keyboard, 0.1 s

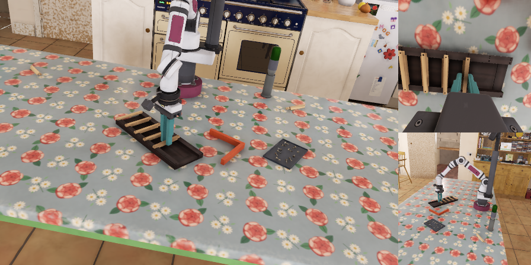R -29 616 965, 3 100 3, 69 0 -72, 14. Camera 644, 6 51 86, 99 -12 0

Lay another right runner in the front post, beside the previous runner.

> f1 x4
